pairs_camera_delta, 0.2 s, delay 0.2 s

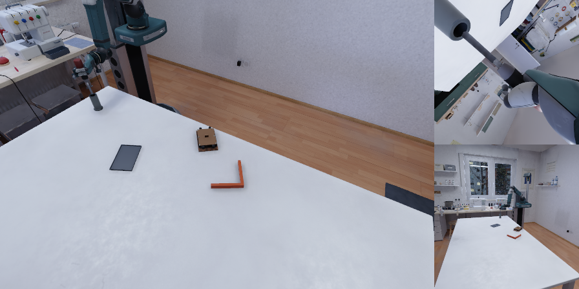R -706 -339 1095, -81 40 -42, 59 55 -60, 0, tips 35 65 102, 20 40 65, 5 40 64. Base. Camera 780, 2 -70 -71

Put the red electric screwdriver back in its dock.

position x=+0 y=+21 z=+24 rotation rx=+0.1 ry=+0.1 rz=-0.2 thumb thumb_x=+0 thumb_y=+1 thumb_z=+0 index index_x=+1 index_y=+9 index_z=-6 middle middle_x=+0 middle_y=+6 middle_z=-5 | base forward=+0 left=+0 turn_left=+0.0
